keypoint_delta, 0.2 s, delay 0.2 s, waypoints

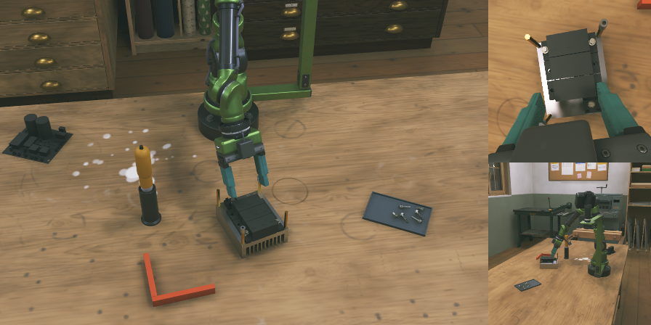R 10 957 1009, 20 91 -37, -89 1 -46, 70. Camera 1070, 0 66 75, 100 0 0

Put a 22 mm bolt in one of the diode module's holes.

R548480470473499503575501537
